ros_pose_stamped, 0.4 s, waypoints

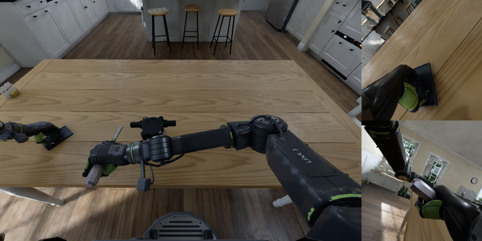R 258 263 150, -21 65 -73, 13 76 64, 0, tips 35 65 102, 20 40 66, 6 39 66, -9 34 62, -22 32 59. L 468 591 -3, -5 1 -100, -95 32 5, 0, tips 18 -40 104, 19 -55 105, 6 -44 72, -9 -40 63, -21 -39 57. Base. Head 0 50. Camera 99 3 584, 64 0 -77, 0 -100 0
right_pose: {position: {x: 0.2584, y: 0.2626, z: 0.1505}, orientation: {x: -0.023, y: -0.930, z: -0.345, w: 0.120}}
right_gripper: {position: 0.0000}
right_thumb: {thumb_x: 0.0346, thumb_y: 0.0653, thumb_z: 0.1017}
right_index: {index_x: 0.0203, index_y: 0.0399, index_z: 0.0662}
right_middle: {middle_x: 0.0057, middle_y: 0.0389, middle_z: 0.0664}
right_ring: {ring_x: -0.0093, ring_y: 0.0336, ring_z: 0.0619}
right_little: {little_x: -0.0224, little_y: 0.0323, little_z: 0.0586}
left_pose: {position: {x: 0.4678, y: 0.5906, z: -0.0030}, orientation: {x: 0.584, y: -0.812, z: -0.018, w: 0.014}}
left_gripper: {position: 0.0000}
left_thumb: {thumb_x: 0.0183, thumb_y: -0.0402, thumb_z: 0.1041}
left_index: {index_x: 0.0191, index_y: -0.0550, index_z: 0.1050}
left_middle: {middle_x: 0.0065, middle_y: -0.0436, middle_z: 0.0715}
left_ring: {ring_x: -0.0094, ring_y: -0.0402, ring_z: 0.0635}
left_little: {little_x: -0.0210, little_y: -0.0393, little_z: 0.0571}
base: {forward: 0.0000, left: 0.0000, turn_left: 0.000}
head: {pan: 0.000, tilt: 0.871}

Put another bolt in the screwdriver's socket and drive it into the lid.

right_pose: {position: {x: 0.2584, y: 0.2622, z: 0.1511}, orientation: {x: -0.023, y: -0.931, z: -0.344, w: 0.118}}
right_thumb: {thumb_x: 0.0336, thumb_y: 0.0683, thumb_z: 0.1007}
right_index: {index_x: 0.0204, index_y: 0.0447, index_z: 0.0564}
right_middle: {middle_x: 0.0056, middle_y: 0.0439, middle_z: 0.0555}
right_ring: {ring_x: -0.0106, ring_y: 0.0446, ring_z: 0.0539}
right_little: {little_x: -0.0220, little_y: 0.0402, little_z: 0.0502}
left_pose: {position: {x: 0.4660, y: 0.5906, z: -0.0080}, orientation: {x: 0.583, y: -0.812, z: -0.022, w: 0.017}}
left_thumb: {thumb_x: 0.0199, thumb_y: -0.0521, thumb_z: 0.0966}
left_index: {index_x: 0.0215, index_y: -0.0441, index_z: 0.0987}
left_middle: {middle_x: 0.0065, middle_y: -0.0437, middle_z: 0.0667}
left_ring: {ring_x: -0.0099, ring_y: -0.0401, ring_z: 0.0593}
left_little: {little_x: -0.0207, little_y: -0.0396, little_z: 0.0543}
base: {forward: 0.0000, left: 0.0001, turn_left: 0.000}
